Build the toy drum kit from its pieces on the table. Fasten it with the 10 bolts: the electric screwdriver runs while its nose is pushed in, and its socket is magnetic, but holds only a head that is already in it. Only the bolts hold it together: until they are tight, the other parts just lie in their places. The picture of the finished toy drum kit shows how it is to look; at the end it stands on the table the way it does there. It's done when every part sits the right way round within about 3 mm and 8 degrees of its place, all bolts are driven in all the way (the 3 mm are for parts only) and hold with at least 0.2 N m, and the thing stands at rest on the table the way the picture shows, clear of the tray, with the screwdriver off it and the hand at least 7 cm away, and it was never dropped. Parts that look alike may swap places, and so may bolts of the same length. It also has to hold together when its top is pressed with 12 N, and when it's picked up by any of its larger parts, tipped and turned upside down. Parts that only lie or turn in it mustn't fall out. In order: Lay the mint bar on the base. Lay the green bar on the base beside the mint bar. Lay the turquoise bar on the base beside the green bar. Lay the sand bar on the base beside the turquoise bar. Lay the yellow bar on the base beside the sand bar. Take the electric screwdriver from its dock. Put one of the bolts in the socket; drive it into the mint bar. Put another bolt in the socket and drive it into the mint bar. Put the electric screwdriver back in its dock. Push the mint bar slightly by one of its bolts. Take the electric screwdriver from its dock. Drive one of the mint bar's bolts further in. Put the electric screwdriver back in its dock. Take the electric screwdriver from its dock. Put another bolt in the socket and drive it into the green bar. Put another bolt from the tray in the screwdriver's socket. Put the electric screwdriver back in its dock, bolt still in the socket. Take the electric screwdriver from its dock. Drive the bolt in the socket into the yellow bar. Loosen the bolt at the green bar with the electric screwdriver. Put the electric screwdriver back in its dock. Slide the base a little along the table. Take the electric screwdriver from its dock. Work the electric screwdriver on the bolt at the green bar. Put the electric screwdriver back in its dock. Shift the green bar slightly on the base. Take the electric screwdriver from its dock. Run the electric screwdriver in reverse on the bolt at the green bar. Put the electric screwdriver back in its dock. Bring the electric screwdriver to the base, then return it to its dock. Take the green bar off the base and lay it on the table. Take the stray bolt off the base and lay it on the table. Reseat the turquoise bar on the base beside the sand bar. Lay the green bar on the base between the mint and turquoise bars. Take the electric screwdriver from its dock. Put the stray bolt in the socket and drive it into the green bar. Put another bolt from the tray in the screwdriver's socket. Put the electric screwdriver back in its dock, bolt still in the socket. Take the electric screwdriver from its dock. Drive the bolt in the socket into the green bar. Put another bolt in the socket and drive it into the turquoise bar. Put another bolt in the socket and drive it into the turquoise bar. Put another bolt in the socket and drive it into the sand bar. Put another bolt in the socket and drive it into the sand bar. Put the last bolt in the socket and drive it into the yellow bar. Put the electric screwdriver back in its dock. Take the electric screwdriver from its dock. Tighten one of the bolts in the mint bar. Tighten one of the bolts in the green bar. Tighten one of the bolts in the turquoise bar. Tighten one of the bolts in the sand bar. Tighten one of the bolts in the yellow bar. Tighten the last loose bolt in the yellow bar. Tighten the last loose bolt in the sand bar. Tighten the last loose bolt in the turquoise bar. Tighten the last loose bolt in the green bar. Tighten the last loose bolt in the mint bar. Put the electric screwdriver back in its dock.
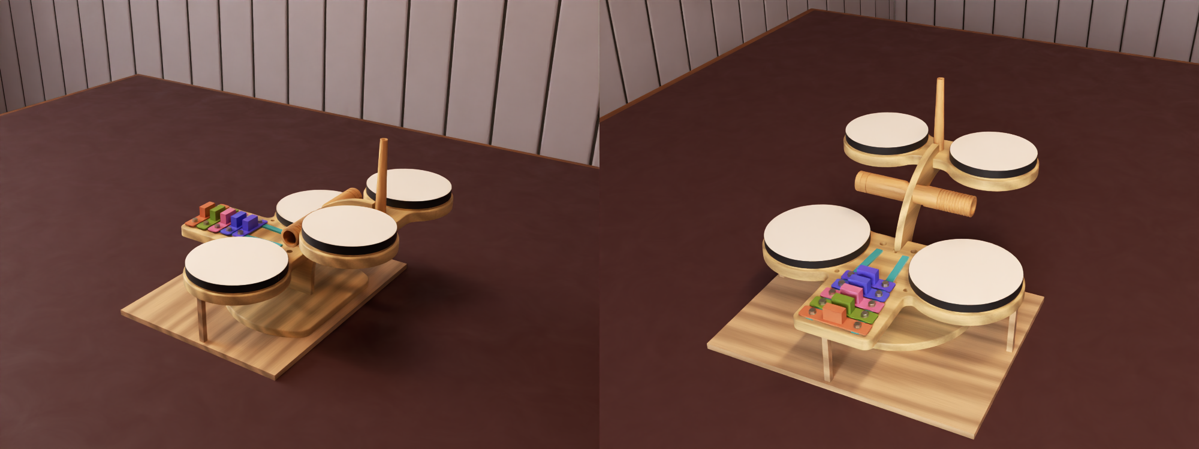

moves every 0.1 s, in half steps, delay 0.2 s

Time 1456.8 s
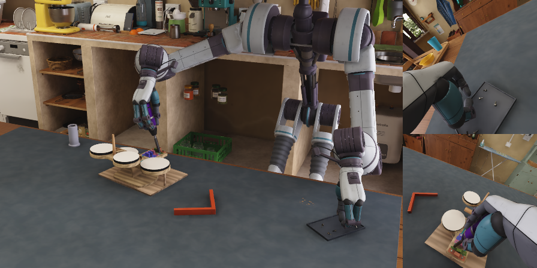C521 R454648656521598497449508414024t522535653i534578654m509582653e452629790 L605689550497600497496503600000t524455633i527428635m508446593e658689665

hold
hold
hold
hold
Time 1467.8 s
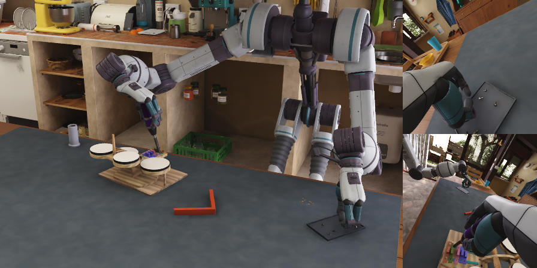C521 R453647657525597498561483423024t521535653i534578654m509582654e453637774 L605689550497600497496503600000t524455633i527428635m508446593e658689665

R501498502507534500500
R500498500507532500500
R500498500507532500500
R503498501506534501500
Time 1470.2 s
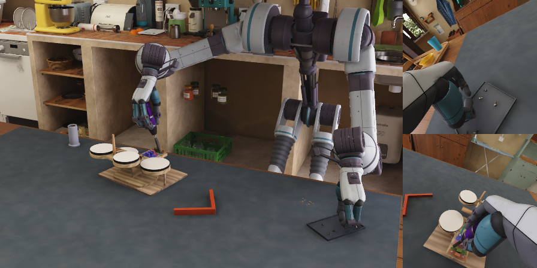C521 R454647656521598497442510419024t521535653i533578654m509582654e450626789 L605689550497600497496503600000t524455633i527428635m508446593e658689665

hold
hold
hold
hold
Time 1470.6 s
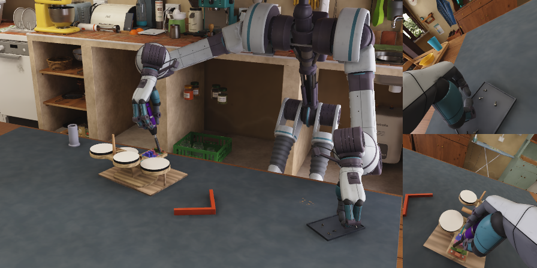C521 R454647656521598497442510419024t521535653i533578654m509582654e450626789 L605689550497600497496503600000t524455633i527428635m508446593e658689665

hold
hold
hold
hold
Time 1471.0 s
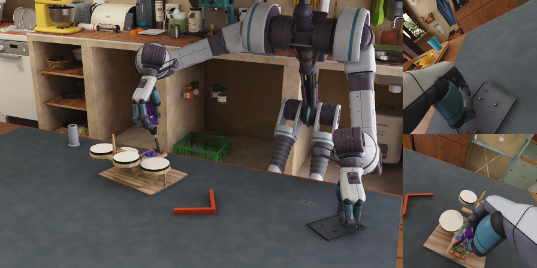C521 R453647656521598497442510419024t521535653i533578654m509582654e450626789 L605689550497600497496503600000t524455633i527428635m508446593e658689665

hold
hold
hold
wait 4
Ri499491498
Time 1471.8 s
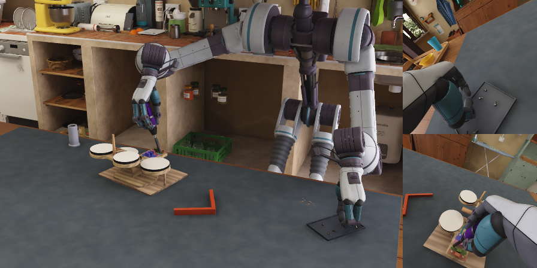C521 R454647656521598497442510419024t521535653i533578654m509582654e450626789 L605689550497600497496503600000t524455633i527428635m508446593e658689665

hold
hold
R500500500
Rt502524493i499492497m499486494
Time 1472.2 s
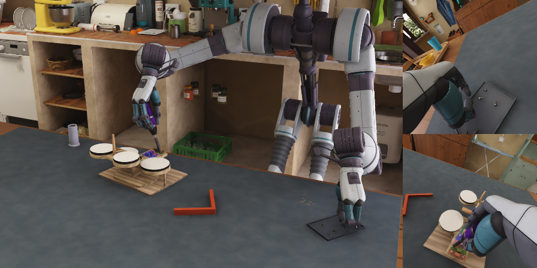C521 R453647656521598497442510419024t521535653i533578654m509582654e450626789 L605689550497600497496503600000t524455633i527428635m508446593e658689665

Rt502523493
hold
hold
Rt502524493i498492498
hold
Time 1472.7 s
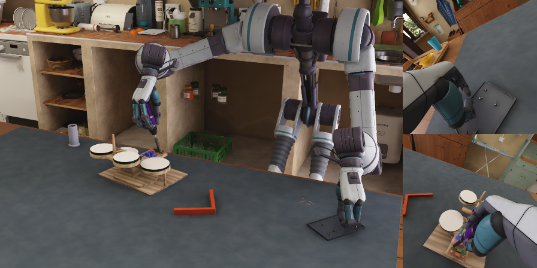C521 R453647656521598497442510419024t521535653i534578654m509582654e450626789 L605689550497600497496503600000t524455633i527428635m508446593e658689665

Rm500485494
hold
Rm500486494
hold
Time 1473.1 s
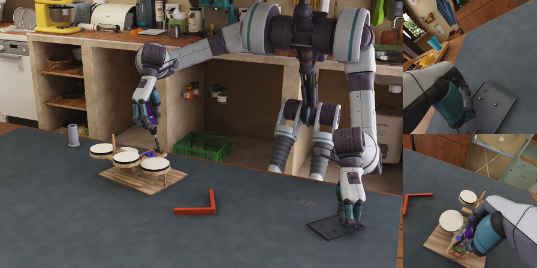C521 R453647656521598497442510419024t521535653i533578654m509582654e450626789 L605689550497600497496503600000t524455633i527428635m508446593e658689665

hold
Rt501523493
hold
hold
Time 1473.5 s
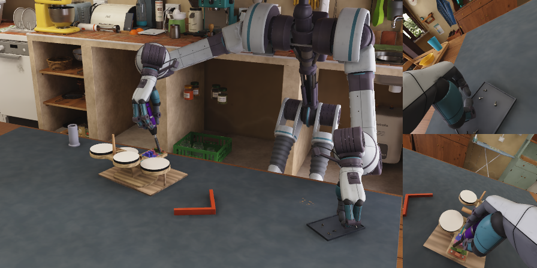C521 R453647656521598497442510419024t521535653i533578654m509582654e450626789 L605689550497600497496503600000t524455633i527428635m508446593e658689665

hold
Rt502523493
hold
hold
hold
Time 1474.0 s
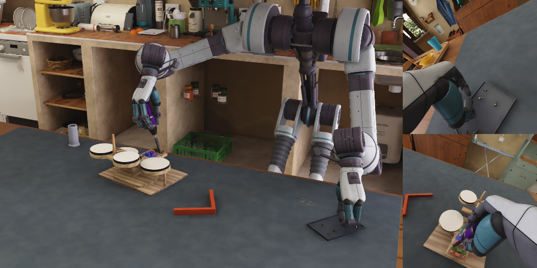C521 R453647656521598497442510419024t521535653i533578654m509582654e450626789 L605689550497600497496503600000t524455633i527428635m508446593e658689665

hold
hold
hold
hold
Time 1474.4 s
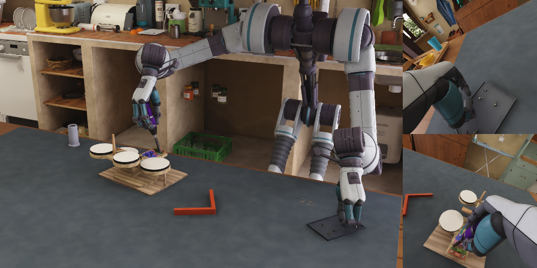C521 R453647656521598497442510419024t521535653i533578654m509582654e450626789 L605689550497600497496503600000t524455633i527428635m508446593e658689665

hold
hold
hold
hold
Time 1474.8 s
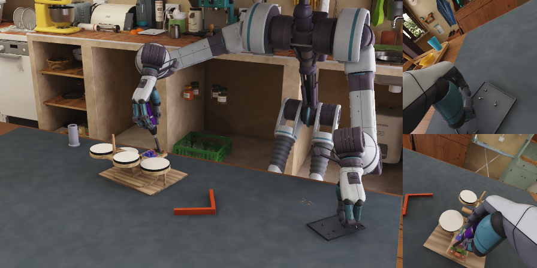C521 R453647656521598497442510419024t521535653i533578654m509582654e450626789 L605689550497600497496503600000t524455633i527428635m508446593e658689665

hold
hold
hold
R500496500
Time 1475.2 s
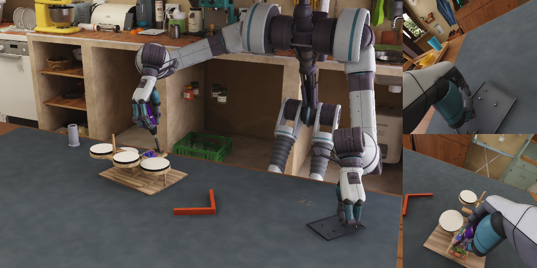C521 R453647656521598497442510419024t521535653i533578654m509582654e450626789 L605689550497600497496503600000t524455633i527428635m508446593e658689665

R500494500
R497488499
R497482499501498502500
R497478502501496502500
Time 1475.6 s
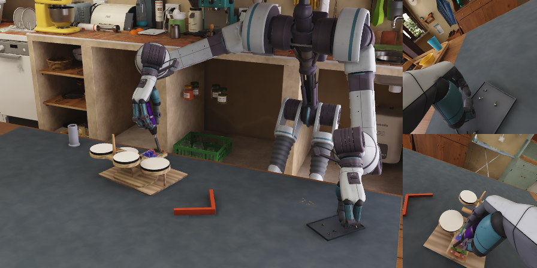C521 R453646656521598497442510419024t521535653i533578654m509582654e450626789 L605689550497600497496503600000t524455633i527428635m508446593e658689665

R498478504499490506500
R499480503498482508500
R503482505497472514500
R503484505497464518500
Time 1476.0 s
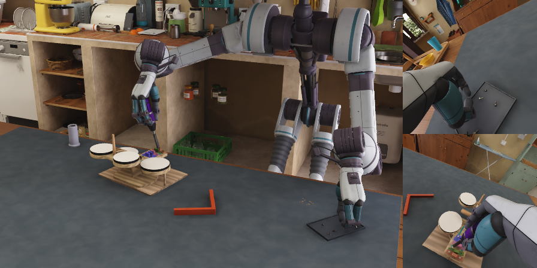C521 R453642656517599498450507414024t521535653i533578654m509582654e449624789 L605689550497600497496503600000t524455633i527428635m508446593e658689665

R504484507497460521500
R506486506497460518500
R506488506498464515500
R503490505497472514500
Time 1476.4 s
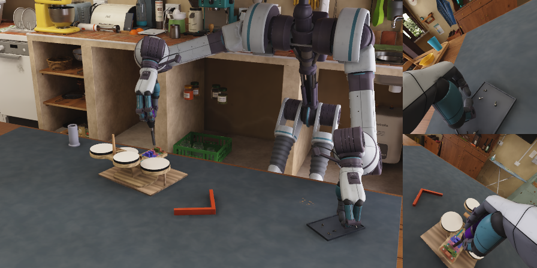C521 R453640658503600499475500403024t522535653i533578654m509582654e448619793 L605689550497600497496503600000t524455633i527428635m508446593e658689665

R503492505498480508500
R502494503499488506500
hold
hold
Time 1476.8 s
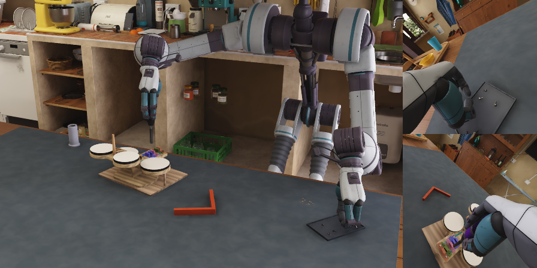C521 R453639658497600498488497401024t522535653i533578654m509582654e448616795 L605689550497600497496503600000t524455633i527428635m508446593e658689665

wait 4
Rt501523493
Ri499492498
hold
hold
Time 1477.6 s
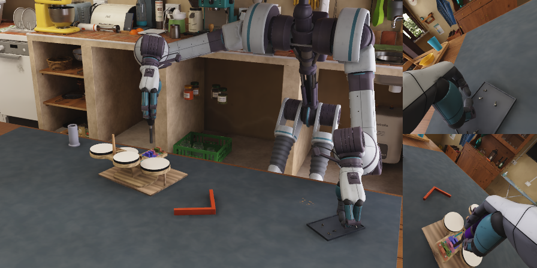C521 R453639658497600498488497401024t522535653i534578654m509582654e448616795 L605689550497600497496503600000t524455633i527428635m508446593e658689665

hold
hold
Rt501522493
Ri499493498m499486495
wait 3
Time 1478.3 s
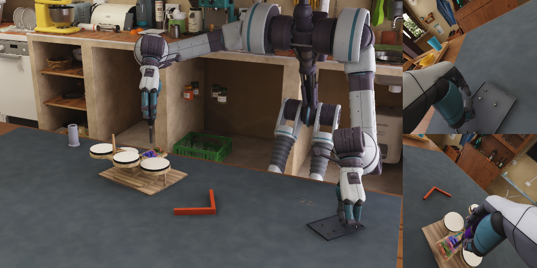C521 R453639658497600498488497401024t522535653i534578654m509582654e448616795 L605689550497600497496503600000t524455633i527428635m508446593e658689665

Rt501521494
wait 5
Rm499487495
hold
hold
hold
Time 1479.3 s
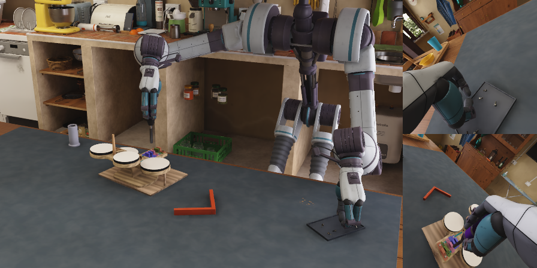C521 R453639658497600498488497401024t522535653i534578654m509582654e448616795 L605689550497600497496503600000t524455633i527428635m508446593e658689665

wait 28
Rm500486494
hold
hold
hold
hold
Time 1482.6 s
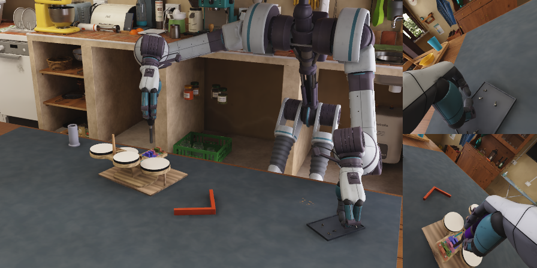C521 R453639658497600498488497401024t522535653i534578654m509582654e448616795 L605689550497600497496503600000t524455633i527428635m508446593e658689665

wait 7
R499500498500504496500
R500504496500510488500
R497512492501522478500
R495516492503532470500
R495514492504542472500
R493506493506548482500
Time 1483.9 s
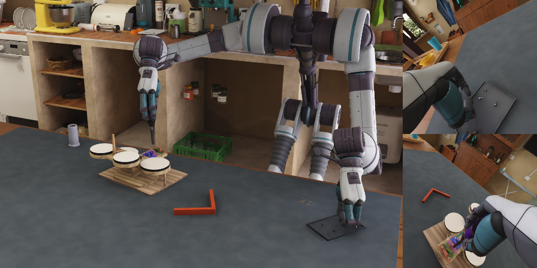C521 R453641657508600498477500403024t522535653i534578654m509582654e449620793 L605689550497600497496503600000t524455633i527428635m508446593e658689665

R497500495509550492500
R501498497511552498500
R502496499512554500500i498493497
R500496500513556502500
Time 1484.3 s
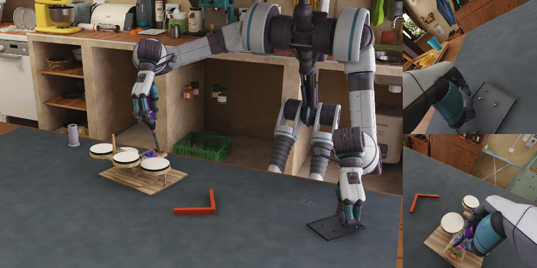C521 R453642656520598497442510419024t522535653i534578654m509582654e449623788 L605689550497600497496503600000t524455633i527428635m508446593e658689665

R499496498514554503500
R501496497514552503500t501523493i498491498
R501496497513542502500t501525493m499485494
R501498497510530501500t501525492e496502460
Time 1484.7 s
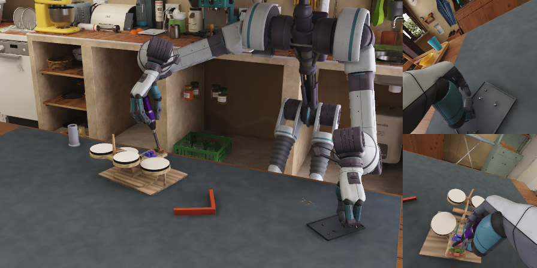C521 R452642656519598498418515445024t522535653i533578654m509582654e448627777 L605689550497600497496503600000t524455633i527428635m508446593e658689665

R500498500506516501500t501524493i499491497
Rt501523493
Rt501522493m500486494
Ri498492497
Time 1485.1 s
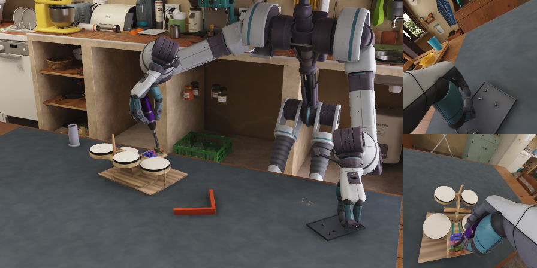C521 R453642655519598499409517462024t522535653i534578654m508582654e448628771 L605689550497600497496503600000t524455633i527428635m508446593e658689665

hold
hold
Rt501523493m500485494
Ri499491498
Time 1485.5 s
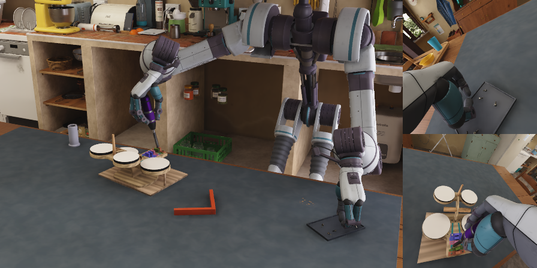C521 R453642655519598499409517462024t522535653i533578654m508582654e448628771 L605689550497600497496503600000t524455633i527428635m508446593e658689665

Rt501524493
hold
Rt501523493
Rm499486494
